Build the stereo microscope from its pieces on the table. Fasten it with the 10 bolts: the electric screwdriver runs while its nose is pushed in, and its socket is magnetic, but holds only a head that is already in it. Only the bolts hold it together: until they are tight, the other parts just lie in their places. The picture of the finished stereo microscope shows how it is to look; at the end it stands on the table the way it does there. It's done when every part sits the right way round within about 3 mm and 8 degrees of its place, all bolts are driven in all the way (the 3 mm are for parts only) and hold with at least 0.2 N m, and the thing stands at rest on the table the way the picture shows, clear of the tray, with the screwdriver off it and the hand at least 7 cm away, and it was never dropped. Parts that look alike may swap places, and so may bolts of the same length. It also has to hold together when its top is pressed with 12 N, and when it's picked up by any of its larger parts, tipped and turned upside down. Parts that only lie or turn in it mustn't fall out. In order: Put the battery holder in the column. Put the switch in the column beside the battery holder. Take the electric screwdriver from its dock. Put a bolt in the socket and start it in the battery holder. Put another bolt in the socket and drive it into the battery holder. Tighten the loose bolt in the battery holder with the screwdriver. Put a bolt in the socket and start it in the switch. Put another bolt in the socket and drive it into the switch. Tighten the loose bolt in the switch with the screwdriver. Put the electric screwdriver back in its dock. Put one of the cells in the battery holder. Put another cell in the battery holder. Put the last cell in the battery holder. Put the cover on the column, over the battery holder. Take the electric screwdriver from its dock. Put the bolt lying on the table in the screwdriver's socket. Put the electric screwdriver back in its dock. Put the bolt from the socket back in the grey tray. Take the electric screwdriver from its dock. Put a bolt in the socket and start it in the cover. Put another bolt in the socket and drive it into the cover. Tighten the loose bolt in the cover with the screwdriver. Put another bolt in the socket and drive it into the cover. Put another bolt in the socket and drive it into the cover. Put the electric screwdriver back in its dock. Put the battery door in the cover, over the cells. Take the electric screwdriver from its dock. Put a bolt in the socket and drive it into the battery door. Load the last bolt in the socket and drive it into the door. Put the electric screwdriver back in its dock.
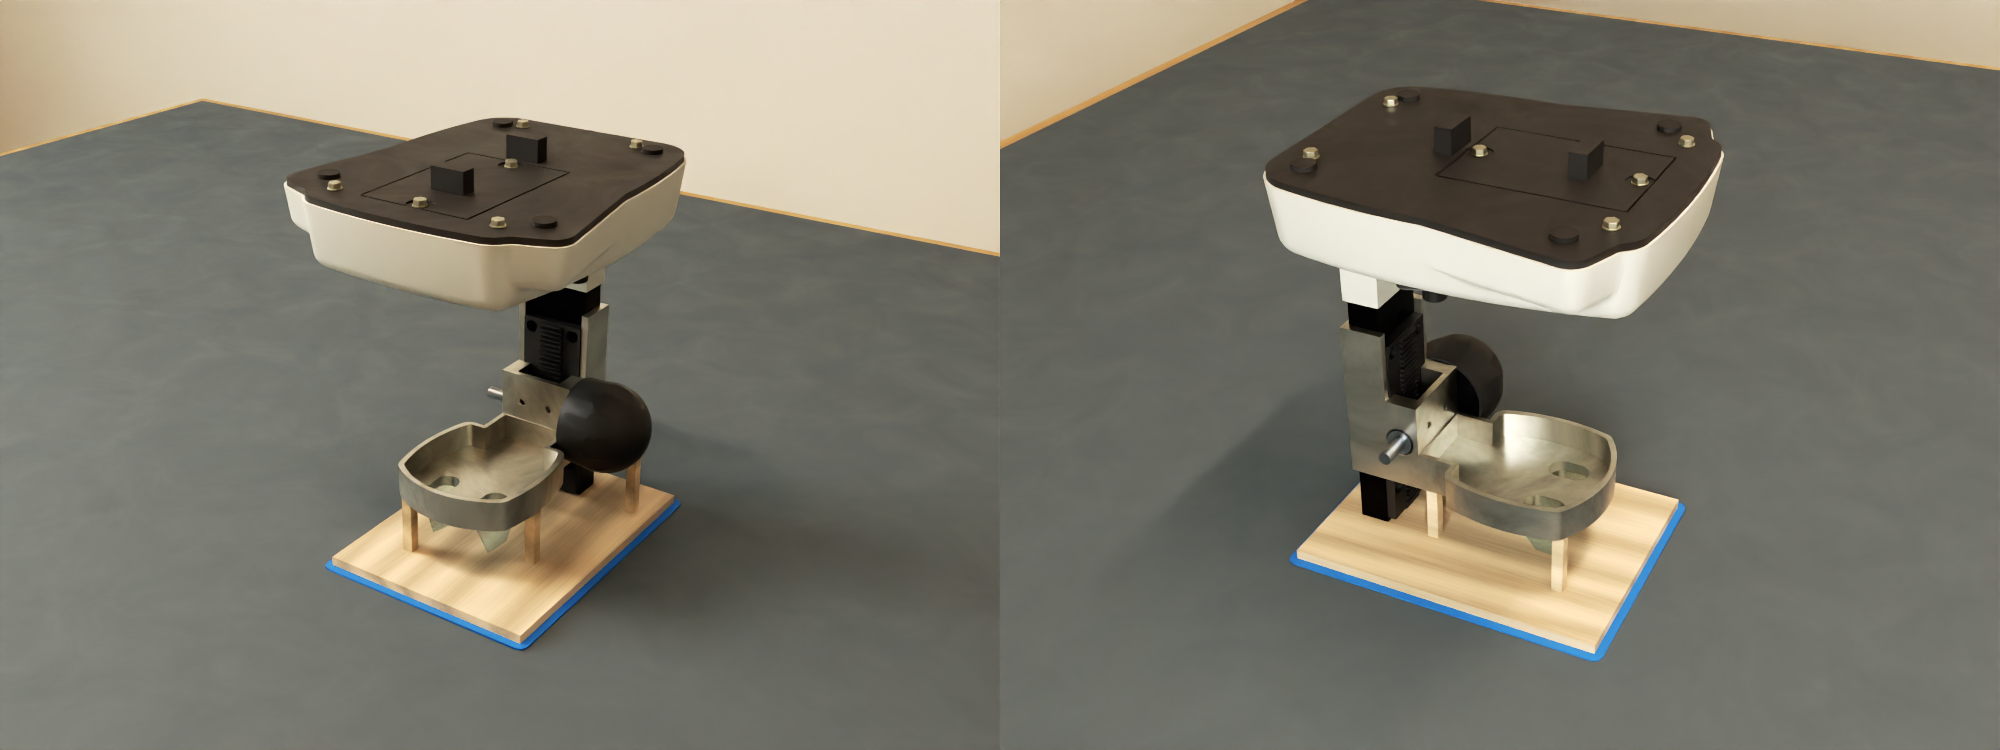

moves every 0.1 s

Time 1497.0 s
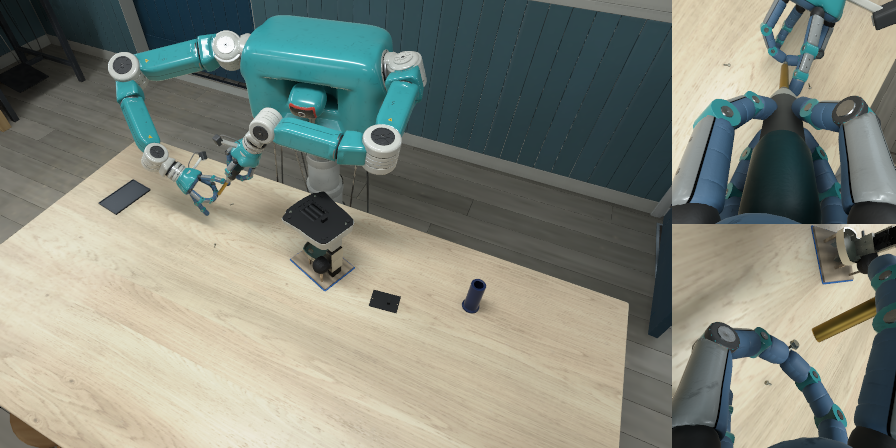C547 R404738500578557476482483403000t500495611i575500622m500505611r425500622e339670571 L425704494445582516436447555022t500517623i516500623m500481622r482500622e524667468

Li468495477m502533476r528494482
L501497501i468495477m502533476r528494482
Li468495477m502533476r528494482
Li468495477m502533476r528494482
Li468495477m502533476r528494482
Li468495477m502533476r528494482
Li468495477m502533476r528494482
Li468495477m502533476r528494482
Li468495477m502533476r528494482
Li468495477m502533476r528494482
Li468495477m502533476r528494482
Li468495477m502533476r528494482
Li468495477m502533476r528494482
Li468495477m502533476r528494482
Li468495477m502533476r528494482
Li468495477m502533476r528494482
Li468495477m502533476r528494482
Li468495477m502533476r528494482
Li468495477m502533476r528494482
Li468495477m502533476r528494482
Li468495477m502533476r528494482
Li468495477m502533476r528494482
Li468495477m502533476r528494482
Li468495477m502533476r528494482
Li468495477m502533476r528494482
Li468495477m502533476r528494482
Li468495477m502533476r528494482
Li468495477m502533476r528494482
Li468495477m502533476r528494482
Li468495477m502533476r528494482
Li468495477m502533476r528494482
Li468495477m502533476r528494482
Li468495477m502533476r528494482
Li468495477m502533476r528494482
Li468495477m502533476r528494482
Li468495477m502533476r528494482
L500498501i468495477m502533476r528494482
L498500502i468495477m502533476r528494482
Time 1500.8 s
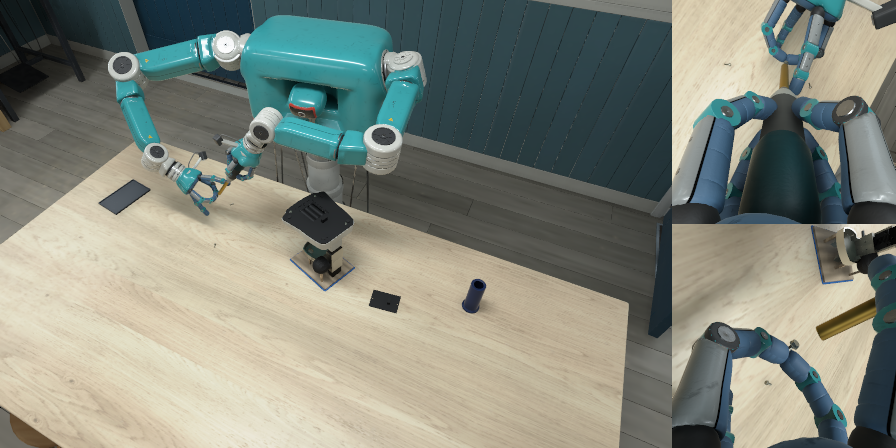C547 R404738500578557476482483403000t500495611i575500622m500505611r425500622e339670571 L425704493445582516436447555022t500517623i516500623m500481622r482500622e525667468

L497502503i468495477m502533476r528494482
L496503503i468495477m502533476r528494482
L497502502i468495477m502533476r528494482
L499501501i468495477m502533476r528494482
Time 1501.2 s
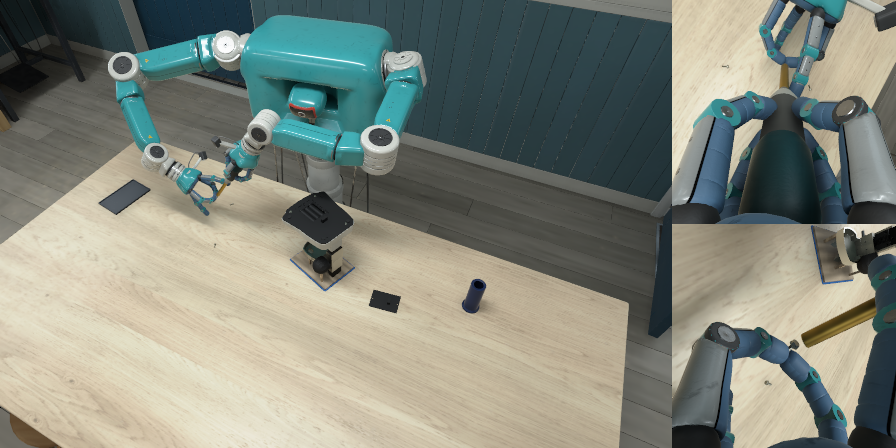C547 R404738500578557476482483403000t500495611i575500622m500505611r425500622e339670571 L423706494446582516436447555022t500517623i516500623m500481622r482500622e523668469

L500500501i468495477m502533476r528494482
Li468495477m502533476r528494482
R500498501 Li468495477m502533476r528494482
Li468495477m502533476r528494482
Li468495477m502533476r528494482
Li468495477m502533476r528494482
Li468495477m502533476r528494482
Li468495477m502533476r528494482
Li468495477m502533476r528494482
Li468495477m502533476r528494482
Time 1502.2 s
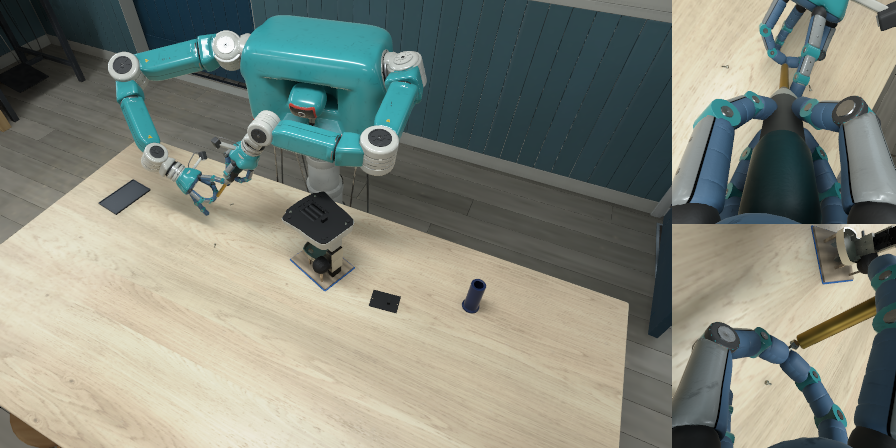C547 R404738500578557476482483403000t500495611i575500622m500505611r425500622e339670571 L423707494445582516436447555022t500517623i516500623m500481622r482500622e523669469

Li468495477m502533476r528494482
Li468495477m502533476r528494482
Li468495477m502533476r528494482
Li468495477m502533476r528494482
L500498501i468495477m502533476r528494482
L499499501i468495477m502533476r528494482
L499499502i468495477m502533476r528494482
L499499502i468495477m502533476r528494482
L500499502i468495477m502533476r528494482
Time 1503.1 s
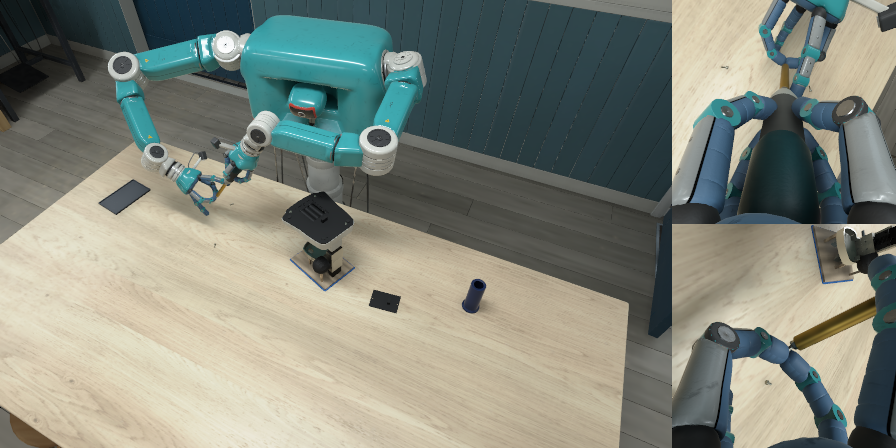C547 R404738500578557476482483403000t500495611i575500622m500505611r425500622e339670571 L423707494445582516436447555022t500517623i516500623m500481622r482500622e522669469

L500499502i468495477m502533476r528494482
L501498502505491498500i468495477m502533476r528494482
L501498503514477495500i468495477m502533476r528494482
L501498502522467493500i468495477m502533476r528494482
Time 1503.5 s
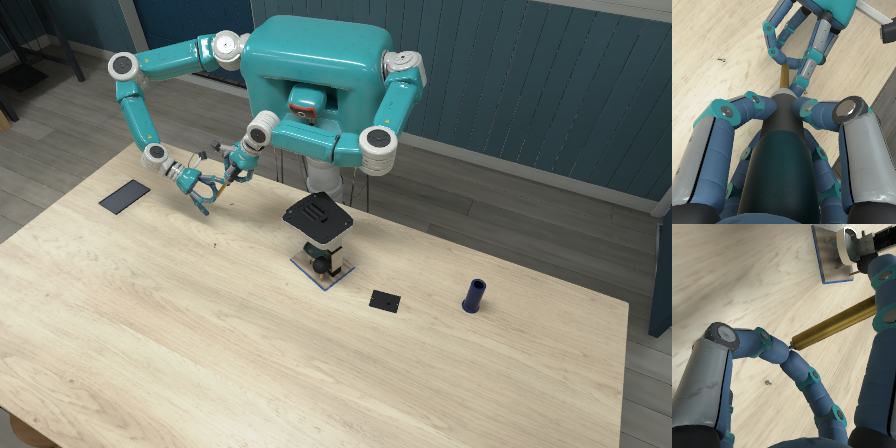C547 R404738500578557476482483403000t500495611i575500622m500505611r425500622e339670571 L423707495446583515427444539022t500517623i516500623m500481622r482500622e522670469

L501498502525462493500i468495477m502533476r528494482
Rt500512489m500482482 L501498502526459492500i468495477m502533476r528494482
L500498501526459492500i468495477m502533477r528494482
L500498501525461493500i468495477m502533477r528494482
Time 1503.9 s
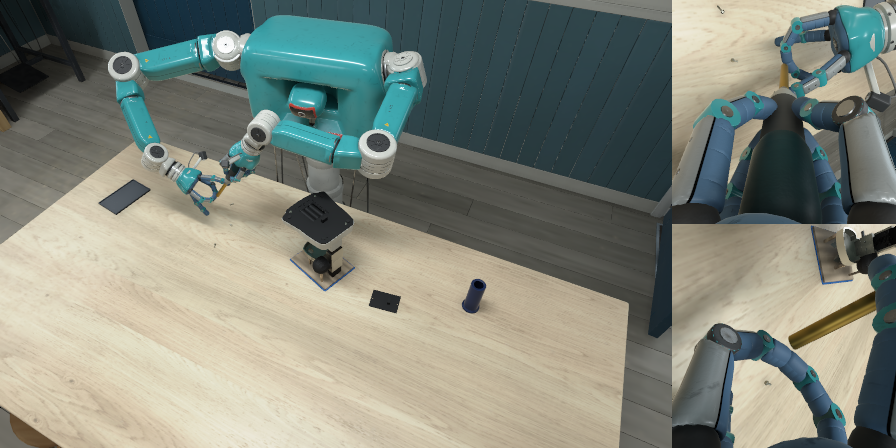C547 R404738500578557476482483403000t500497609i575500622m500503609r425500622e339670571 L423708495446583515416449479022t500517623i516500623m500481622r482500622e522673470

Rt500512489 L501498501523464494500i468495477m502533476r528494482
L501497501517474495500i468495477m502533476r528494482
Rm500481482 L500497501508488497500i468495477m502533476r528494482
L500498501502497499500i468495477m502533476r528494482
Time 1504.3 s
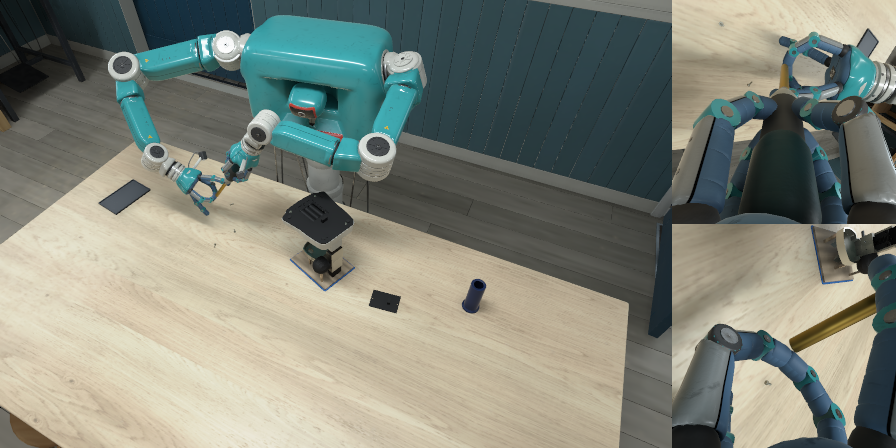C547 R404738500578557476482483403000t500497610i575500622m500503610r425500622e339670571 L423708495446583515434469432022t500517623i516500623m500481622r482500622e521675471

Li468495477m502533476r528494482
Rt500513488m500481481 L501497501i468495477m502533476r528494482
Li468495477m502533476r528494482
Li468495477m502533476r528495482
Li468495477m502533476r528495482
Li468495477m502533476r528495482
Li468495477m502533476r528495482
Li468495477m502533476r528495482
Li468495477m502533476r528495482
Li468495477m502533476r528495482
Li468495477m502533476r528495482
Li468495477m502533476r528495482
Li468495477m502533476r528495482
Li468495477m502533476r528495482
Li468495477m502533476r528495482
Li468495477m502533476r528495482
Li468495477m502533477r528495482
Li468495477m502533477r528495482
Li468495477m502533476r528495482
Li468495477m502533476r528495482
Li468495477m502533476r528495482
Li468495477m502533476r528495482
Li468495477m502533477r528495482
Li468495477m502533477r528495482
Li468495477m502533476r528495482
Li468495477m502533476r528495482
Li468495477m502533476r528495482
Li468495477m502533476r528495482
Li468495477m502533477r528495482
Li468495477m502533477r528495482
Li468495477m502533476r528495482
Li468495477m502533476r528495482
Li468495477m502533476r528495482
Li468495477m502533477r528495482
Li468495477m502533477r528495482
Li468495477m502533476r528495482
Li468495477m502533476r528495482
Li468495477m502533476r528495482
Li468495477m502533477r528495482
Li468495477m502533477r528495482
Li468495477m502533476r528495482
Li468495477m502533476r528495482
Li468495477m502533476r528495482
Li468495477m502533477r528495482
Li468495477m502533477r528495482
Li468495477m502533476r528495482
Li468495477m502533476r528495482
Li468495477m502533476r528495482
Li468495477m502533477r528495482
Li468495477m502533477r528495482
Li468495477m502533476r528495482
Li468495477m502533476r528495482
Li468495477m502533476r528495482
Li468495477m502533477r528495482
Li468495477m502533477r528495482
Li468495477m502533476r528495482
Li468495477m502533476r528495482
Li468495477m502533476r528495482
Li468495477m502533477r528495482
Li468495477m502533477r528495482
Li468495477m502533476r528495482
Li468495477m502533476r528495482
Li468495477m502533476r528495482
Li468495477m502533477r528495482
Li468495477m502533477r528495482
Li468495477m502533476r528495482
Li468495477m502533476r528495482
Li468495477m502533476r528495482
Li468495477m502533477r528495482
Li468495477m502533477r528495482
Li468495477m502533476r528495482
Li468495477m502533476r528495482
Li468495477m502533476r528495482
Li468495477m502533477r528495482
Li468495477m502533477r528495482
Li468495477m502533476r528495482
Li468495477m502533476r528495482
Li468495477m502533476r528495482
Li468495477m502533477r528495482
Li468495477m502533477r528495482
Rt500509491i504500499m500485485r496500498 Li468495477m502533476r528495482
Rt500500497i510500495m500497495r488500494 Li468495477m502533476r528495482
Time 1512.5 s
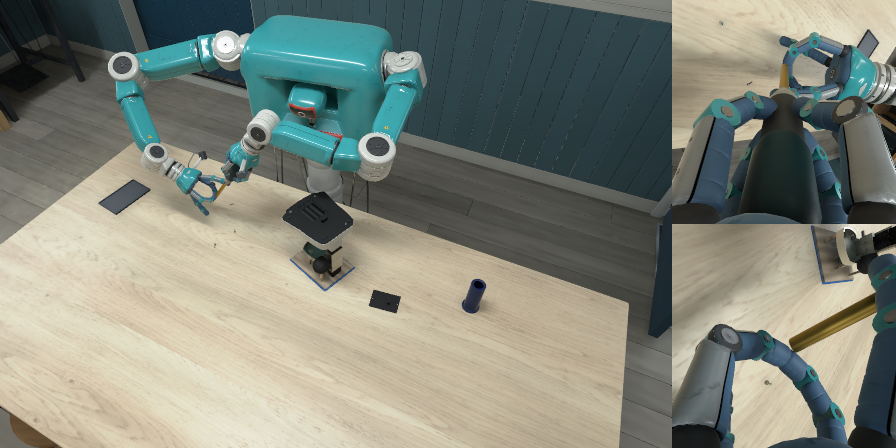C547 R404738500578557476482483403000t500497610i576500621m500503610r425500622e339670571 L423708495446583515434469432022t500517623i516500623m500481622r482500622e521675471

Rt500492500i515500492m500508500r483500490 Li468495477m502533476r528495482
Rt500491501i515500490m500510501r485500490 Li468495477m502533477r528495482
Rm500509502r490500492 Li468495477m502533477r528495482
Ri507500494r494500495 Li468495477m502533477r528495482
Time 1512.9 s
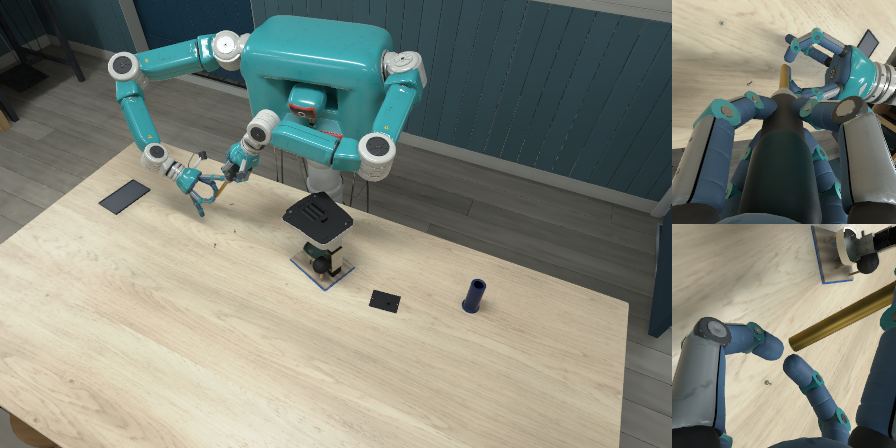C547 R404738500578557476482483403008t500489610i592500612m500510610r408500612e339670571 L423708495446583515434469432022t500517623i516500623m500481622r482500622e521675471

Ri504500496r497500497 Li468495477m502533476r528495482
Rr497500497 Li468495477m502533476r528495482
R500498501 Li468495477m502533477r528495482
R498497502 L502496501i468495477m502533477r528495482
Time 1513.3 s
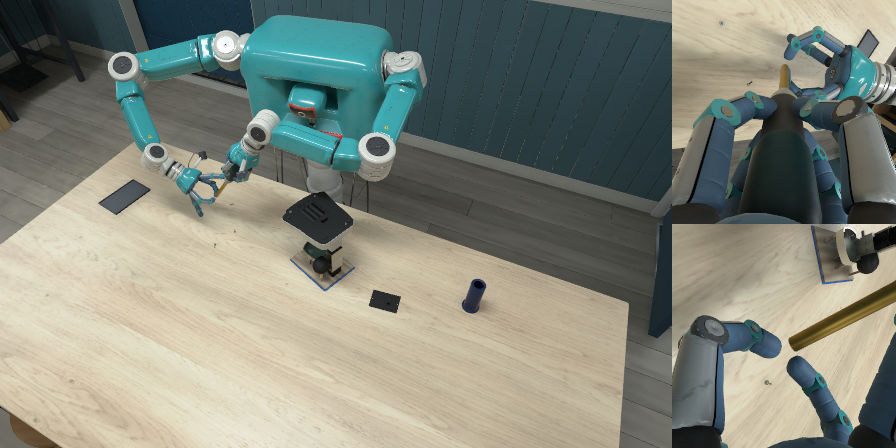C547 R404738500578557476482483403011t500488611i596500609m500513611r405500609e339670571 L423708495446583515434469432022t500517623i516500623m500481622r482500622e521675471

R493493504499500501500 L505491500i468495476m502533476r528495482
R488489507498499501500 L510484498499500500500i468495477m502533476r528495482
R490491507489491506500 L513479497495506501500i468495477m502533477r528495482
R495497507478482511500 L514476496491515503500i468495477m502533477r528495482
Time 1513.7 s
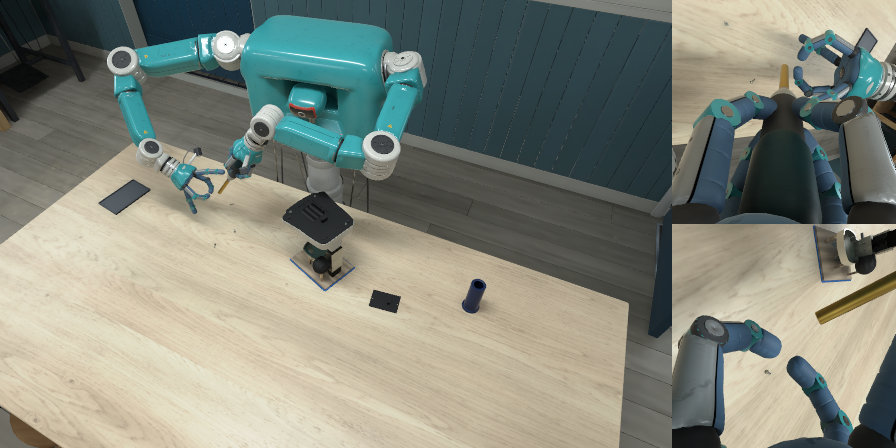C547 R400735502577559475488475404011t500488611i596500608m500513611r404500608e338667574 L427703494446583514432467435022t500517623i516500623m500481622r482500622e524672469

R499501506471475515500 L515475496485525505500i468495477m502533477r528495482
R501503505468472517500 L517474495479533506500i468495477m502533477r528495482
R503504505467469518500 L517472495476537507500i468495477m502533477r528495482
R503504506468468517500 L517472495476537507500i468495477m502533477r528495482
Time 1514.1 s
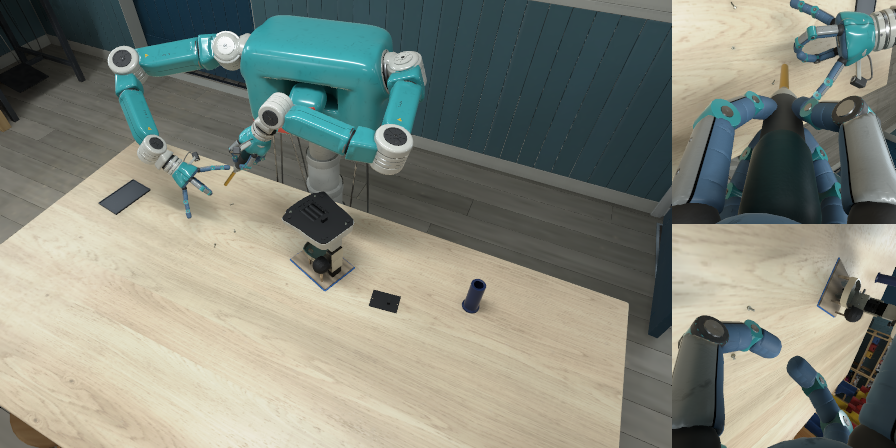C547 R400737505572566478534438429011t500488611i596500608m500513611r404500608e338668576 L433692492446583515416448482022t500517623i516500623m500481622r482500622e531665466

R502503506468467517500 L517471494476537508500i468495477m502533477r528495482
R502503506469466517500 L516471494476537508500i468495477m502533477r528495482
R502503506470466517500 L514475495480531506500i468495477m502533477r528495482
R502503505471465516500 L510480496485524504500i468495477m502533477r528495482
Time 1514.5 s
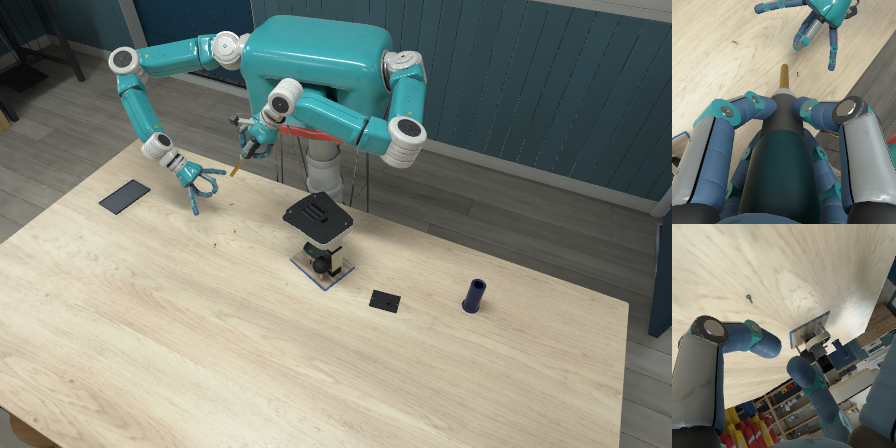C547 R400740507565573480573432490011t500488611i596500608m500513611r404500608e338669577 L440681489445582516429444543022t500517623i516500623m500481622r482500622e537659465

R502504505472464516500 L506488498491514503500i468495477m502533477r528495482
R503504506473463516500 Li468495477m502533477r528495482
R502504506474462516500 Li468495477m502533477r528495482
R502505506474461515500 Li468495477m502533477r528495482
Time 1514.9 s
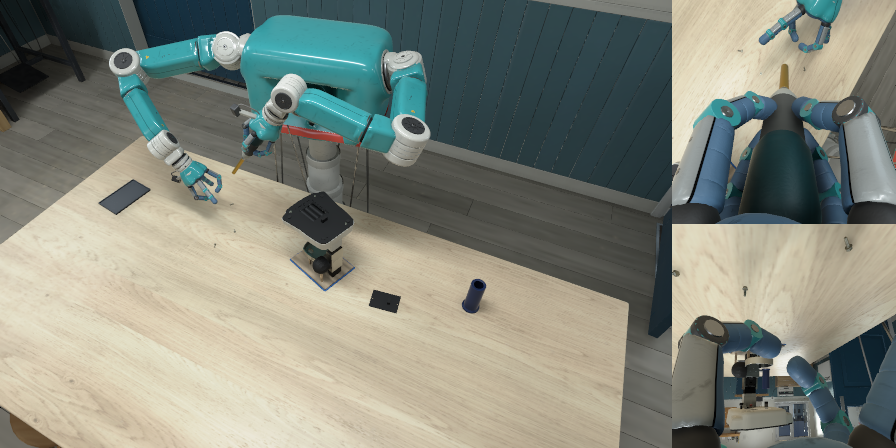C547 R401743509557580483573460555011t500488611i596500608m500513611r404500608e338670576 L441679489445582516436447555022t500517623i516500623m500481622r482500622e538658465

R501505506475460515500 Li468495477m502533477r528495482
R501504507477460515500 Li468495477m502533477r528495482
R502504506478459514500 Li468495477m502533477r528495482
R503504506478458514500 Li468495477m502533477r528495482
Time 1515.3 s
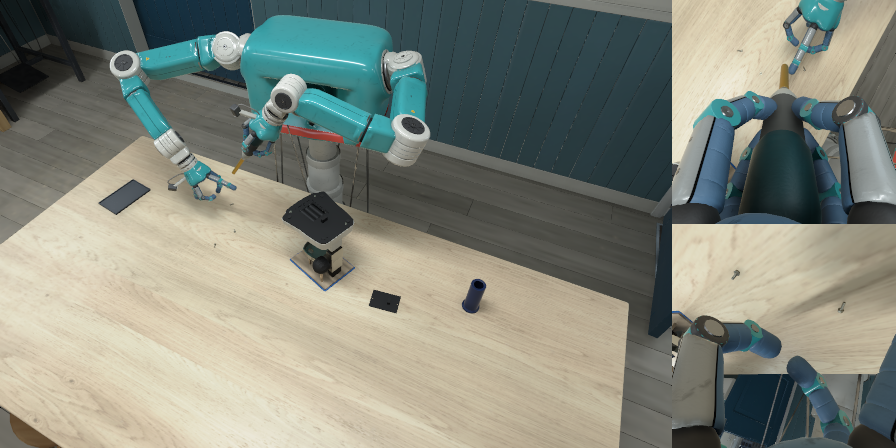C547 R401746512549586486529499596011t500488611i596500608m500513611r404500608e338671575 L441679489445582516436446555022t500517623i516500623m500481622r482500622e538658465

R503504506479458513500e501499494 Li468495477m502533477r528495482
R503503506481458513500 Li468495477m502533477r528495482
R503503506482457513500 Li468495477m502533477r528495482
R502504506483456513500 Li468495477m502533477r528495482
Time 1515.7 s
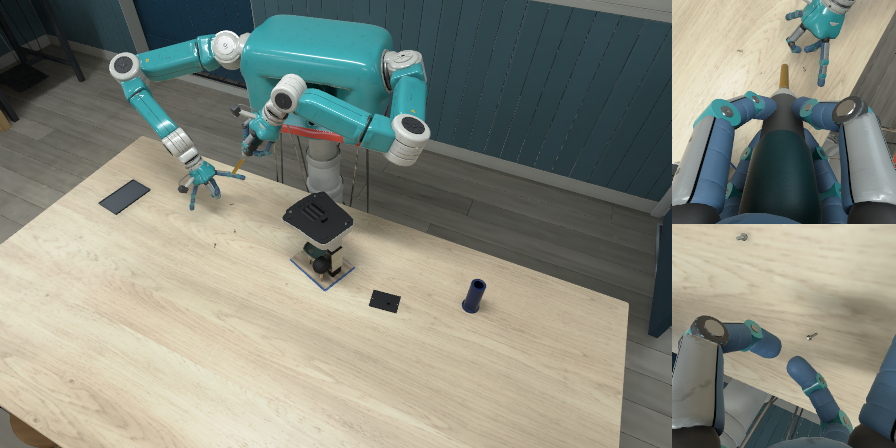C547 R402748514540591488464527589011t500488611i596500608m500513611r404500608e339671572 L441679489445582516436446555022t500517623i516500623m500481622r482500622e538658465

R502504506484456512500 Li468495477m502533477r528495482
R502503506485455511500 Li468495477m502533477r528495482
R502503506486455511500e501498490 Li468495477m502533477r528495482
R502504505487455511500 Li468495477m502533477r528495482
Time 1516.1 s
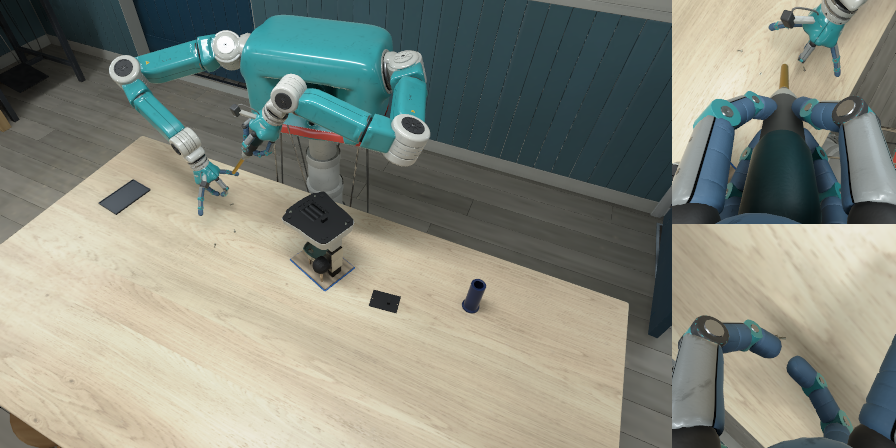C547 R403750516531595491414532539011t500488611i596500608m500513611r404500608e339672569 L441679489445582516436446555022t500517623i516500623m500481622r482500622e538658465

R502504505489454511500 Li468495477m502533477r528495482
R503504506490454511500 Li468495477m502533477r528495482
R503504507491453510500 Li468495477m502533477r528495482
R502503506492453509500e504496487 Li468495477m502533477r528495482
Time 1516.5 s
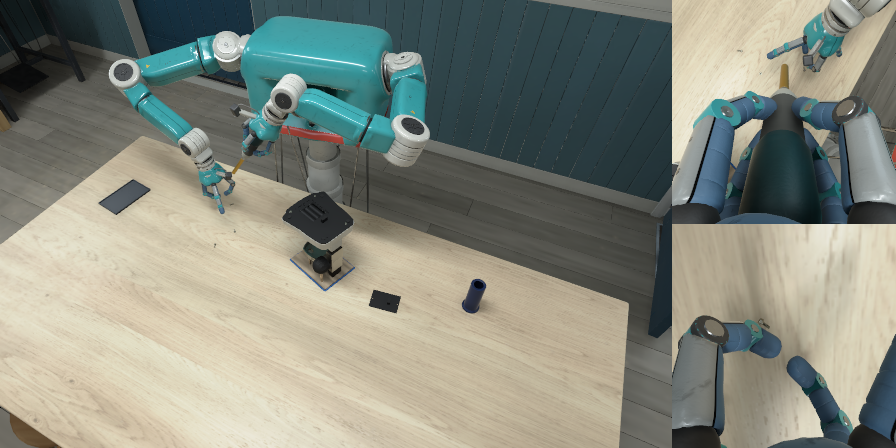C547 R403753518521598494407518469011t500488611i596500608m500513611r404500608e341672564 L441679489445582516436446555022t500517623i516500623m500481622r482500622e538658465

R502503506493453509500 Li468495477m502533477r528495482
R502504506494453509500 Li468495477m502533477r528495482
R503505507495452508500 Li468495477m502533477r528495482
R503504506496452508500 Li468495477m502533477r528495482
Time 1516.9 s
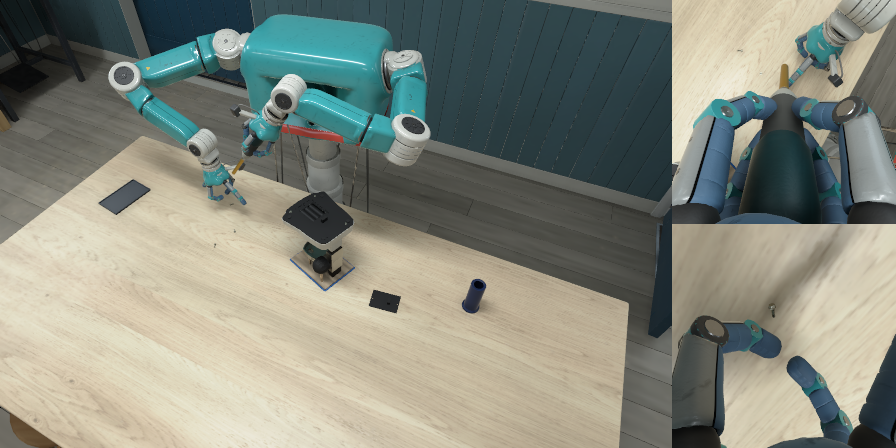C547 R404756521512599496449503414011t500488611i596500608m500513611r404500608e343671558 L441679488445582516436446555022t500517623i516500623m500481622r482500622e538658465

R503504506498452508500 Li468495477m502533477r528495482
R502504506499452508500e508496479 Li468495477m502533477r528495482
R502503505500459506500 Li468495477m502533477r528495482
R501502504501469504500 Li468495477m502533477r528495482
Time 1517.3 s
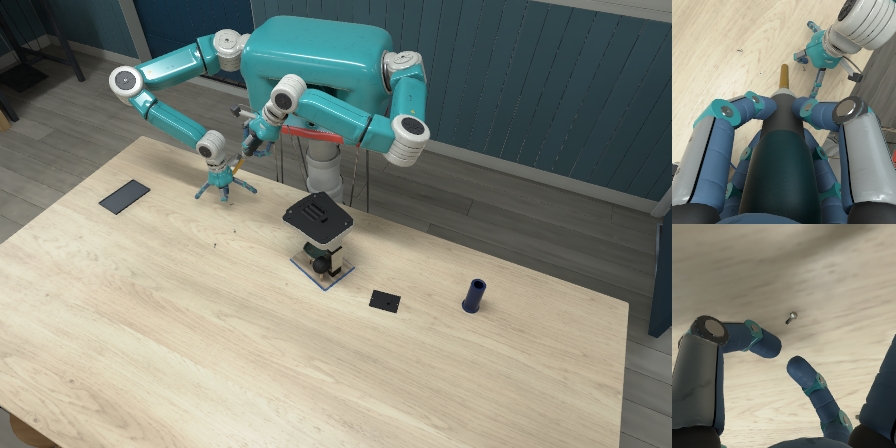C547 R405758523502600499515499401011t500488611i596500608m500513611r404500608e346670551 L441679489445582516436446555022t500517623i516500623m500481622r482500622e538658465

R500500502501482503500 Li468495477m502533477r528495482
R500499501500493501500 Li468495477m502533477r528495482
Li468495477m502533477r528495482
Li468495477m502533477r528495482
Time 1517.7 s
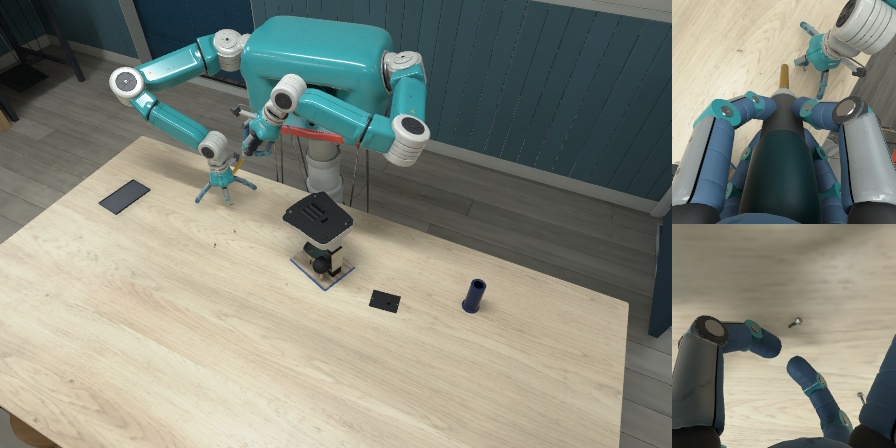C547 R404759524500600500531500405011t500488611i596500608m500513611r404500608e346670549 L441679489445582516436446555022t500517623i516500623m500481622r482500622e538658465

Li468495477m502533477r528495482
R501498501 Li468495477m502533477r528495482
Li468495477m502533477r528495482
Li468495477m502533477r528495482
Li468495477m502533477r528495482
Li468495477m502533477r528495482
Li468495477m502533477r528495482
Li468495477m502533477r528495482
Li468495477m502533477r528495482
Li468495477m502533477r528495482
Li468495477m502533477r528495482
Li468495477m502533477r528495482
Li468495477m502533477r528495482
Li468495477m502533477r528495482
Li468495477m502533477r528495482
Li468495477m502533477r528495482
Li468495477m502533477r528495482
Li468495477m502533477r528495482
Li468495477m502533477r528495482
Li468495477m502533477r528495482
Li468495477m502533477r528495482
Li468495477m502533477r528495482
Li468495477m502533477r528495482
Li468495477m502533477r528495482
Li468495477m502533477r528495482
Li468495477m502533477r528495482
Li468495477m502533477r528495482
R500500501 Li468495477m502533477r528495482
R501504500 Li468495477m502533477r528495482
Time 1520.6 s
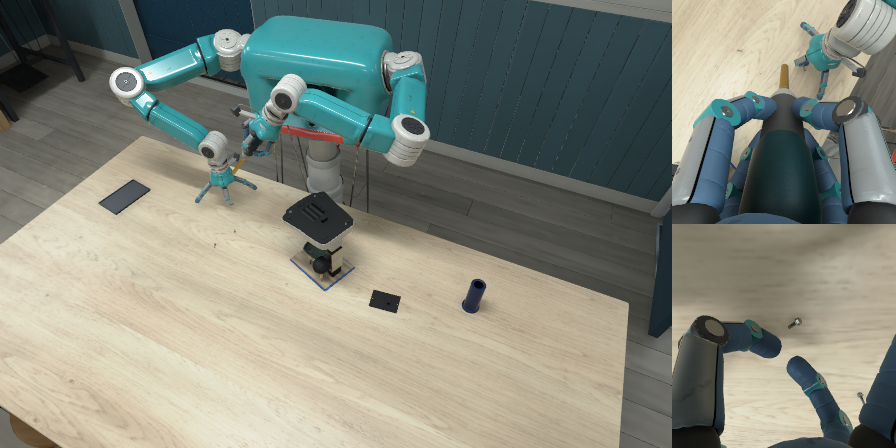C547 R405759524500600500531500405011t500488611i596500608m500513611r404500608e346670549 L441679489445582516436446555022t500517623i516500623m500481622r482500622e538658465

R503510500 Li468495477m502533477r528495482
R504515499 Li468495477m502533477r528495482
R504516498 Li468495477m502533477r528495482
R502513498 Li468495477m502533477r528495482
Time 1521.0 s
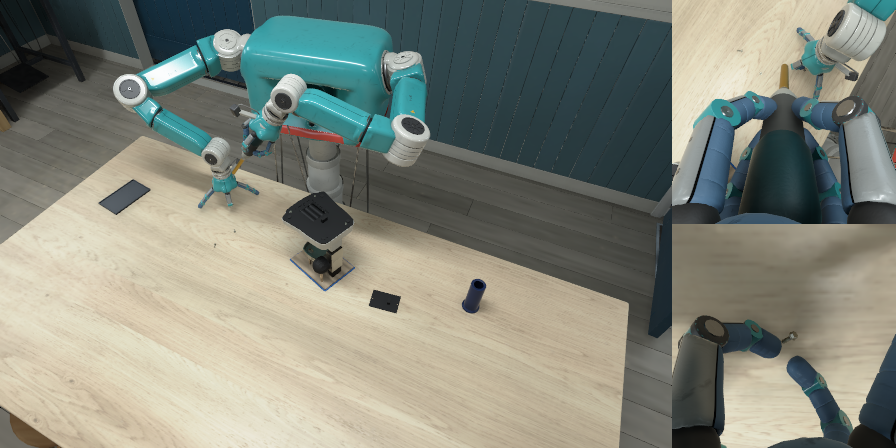C547 R406764523500600500531500405011t500488611i596500608m500513611r404500608e348675547 L441679489445582516436446555022t500517623i516500623m500481622r482500622e538658465

R501509499500499501500 Li468495477m502533477r528495482
R500505500 Li468495477m502533477r528495482
R500504501 Li468495477m502533477r528495482
Li468495477m502533477r528495482
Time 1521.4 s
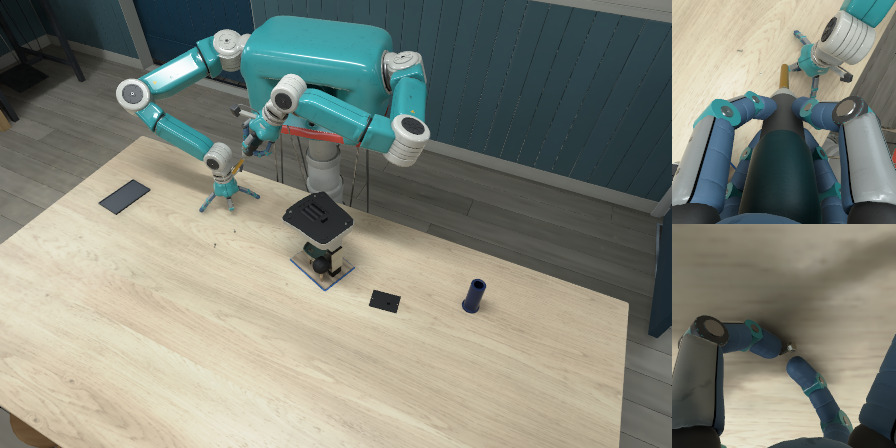C547 R406769522499600500532500405011t500488610i596500608m500512610r404500608e349677546 L441679489445582516436446555022t500517623i516500623m500481622r482500622e538658465

Rt500499501 Li468495477m502533477r528495482
Rm500500501 Li468495477m502533477r528495482
Rm500500502 Li468495477m502533477r528495482
Rt500501502m500499502 Li468495477m502533477r528495482
Rt500504501m500496501 Li468495477m502533477r528495482
Li468495477m502533477r528495482
Rt500504500m500495500 Li468495477m502533477r528495482
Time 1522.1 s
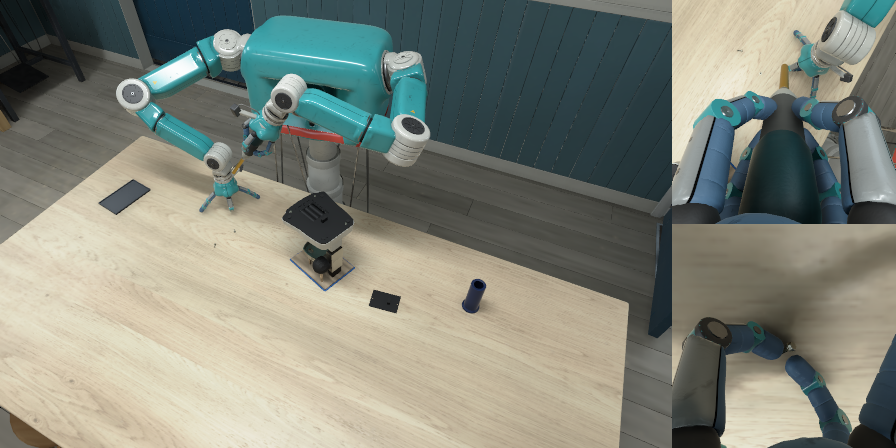C547 R406768522499600500532500405007t500491611i596500608m500510611r404500608e349677546 L441679489445582516436446555022t500517623i516500623m500481622r482500622e538658465

Rt500504500m500495500 Li468495477m502533477r528495482
Rt500504501 Li468495477m502533477r528495482
Rt500504501m500496501 Li468495477m502533477r528495482
Rt500499500m500499500 Li468495477m502533477r528495482
